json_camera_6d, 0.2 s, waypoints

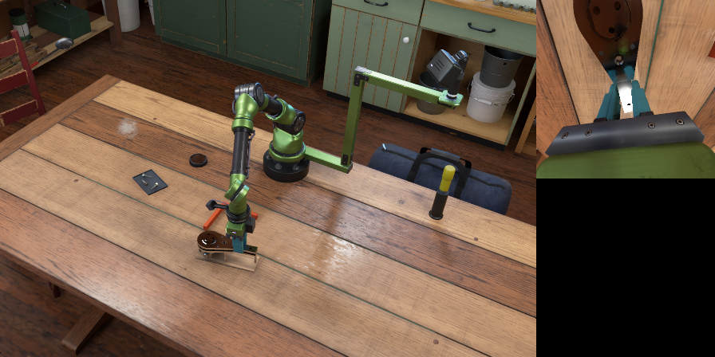R -83 198 1721, 1 73 68, 26 -66 71, 23. Camera 1348, 3 -76 -65
{"arm": {"position": [-0.083, 0.198, 1.721], "rotation": [-0.965, -0.172, 0.198, 0.262, -0.658, 0.706], "gripper": 0.023}}

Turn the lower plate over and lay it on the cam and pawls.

{"arm": {"position": [-0.083, 0.198, 1.721], "rotation": [-0.965, -0.172, 0.198, 0.262, -0.658, 0.706], "gripper": 0.040}}
